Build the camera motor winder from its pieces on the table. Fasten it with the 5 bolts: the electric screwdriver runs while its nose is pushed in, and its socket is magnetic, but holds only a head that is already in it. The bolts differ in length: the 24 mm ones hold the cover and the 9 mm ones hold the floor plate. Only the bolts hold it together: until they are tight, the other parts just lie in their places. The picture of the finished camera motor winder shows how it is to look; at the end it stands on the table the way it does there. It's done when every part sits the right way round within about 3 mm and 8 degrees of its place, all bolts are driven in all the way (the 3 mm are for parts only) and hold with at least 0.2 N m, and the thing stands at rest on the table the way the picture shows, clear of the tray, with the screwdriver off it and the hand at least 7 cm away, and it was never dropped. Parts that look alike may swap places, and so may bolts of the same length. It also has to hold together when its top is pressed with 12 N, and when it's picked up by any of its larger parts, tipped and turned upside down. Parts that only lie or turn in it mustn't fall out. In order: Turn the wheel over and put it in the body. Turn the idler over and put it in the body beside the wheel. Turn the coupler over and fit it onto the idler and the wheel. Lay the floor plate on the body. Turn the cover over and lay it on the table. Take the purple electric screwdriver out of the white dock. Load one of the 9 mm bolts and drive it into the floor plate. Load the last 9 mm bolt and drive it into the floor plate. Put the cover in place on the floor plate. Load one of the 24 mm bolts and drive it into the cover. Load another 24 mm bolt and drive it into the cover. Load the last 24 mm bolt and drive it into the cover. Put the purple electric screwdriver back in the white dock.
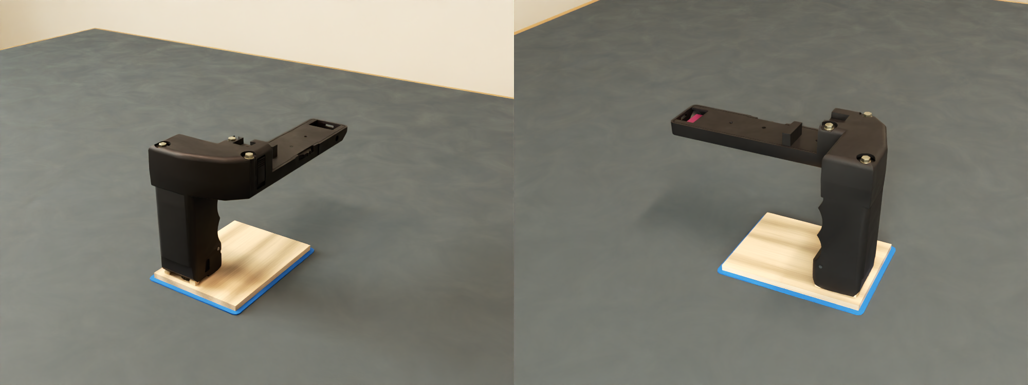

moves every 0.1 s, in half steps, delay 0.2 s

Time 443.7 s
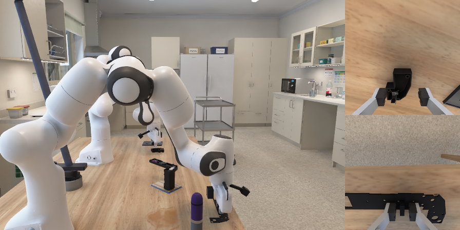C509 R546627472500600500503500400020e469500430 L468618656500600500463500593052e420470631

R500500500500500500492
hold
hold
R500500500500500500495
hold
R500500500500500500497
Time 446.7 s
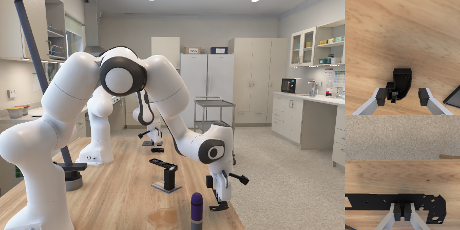C509 R545615473501600500505500400005e463492429 L468618656500600500463500593052e420470631

R467406534500478500500
R469406533499478503500
R467410534499478503500
R464422536501480502500
R456440546500480500500
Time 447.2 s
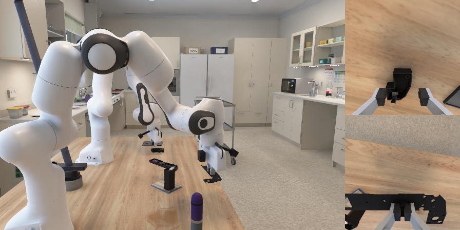C509 R538591482500600500523500403005e449479431 L468618656500600500463500593052e420470631

R447462559500478500500
R437480569498478501500
R432494572499480503500
R429498576501478502500e478492518
R431500575500478500500
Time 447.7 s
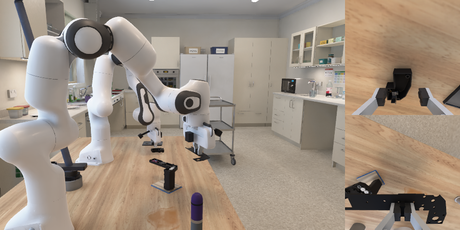C509 R525577495501600500542500409005e436471437 L468618656500600500463500593052e420470631

R431504575500478500500
R432514572500480500500
R435526570500480500500
R440538567501478502500
R443548561503478501500
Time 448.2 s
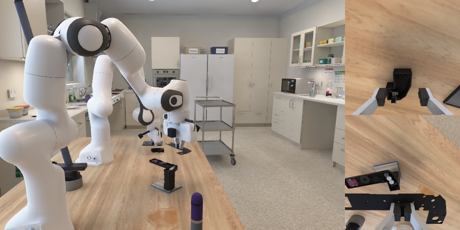C509 R506578515500600500559500419005e431469443 L468618656500600500463500593052e420470631

R453552550502482499500
R465552538502488499500
R480548524500492500500
R490546511
R497538502
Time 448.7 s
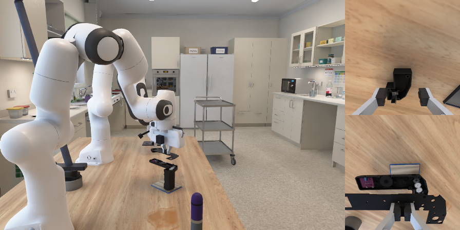C509 R493590530500600500572500430005e440474446 L468618656500600500463500593052e420470631

R502528499
R500514500
hold
hold
hold
